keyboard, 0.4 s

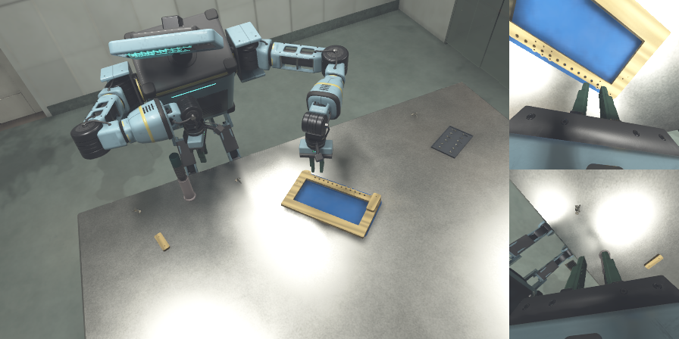R -302 999 961, 0 100 -1, -1 -1 -100, 30. L 93 1114 956, 3 100 -8, -98 4 20, 20. Base. Camera 1197, -9 75 66, 99 12 0

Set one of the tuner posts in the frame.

R> a1 r1 s89 L> a88 f3 w12 k6 q20 j1
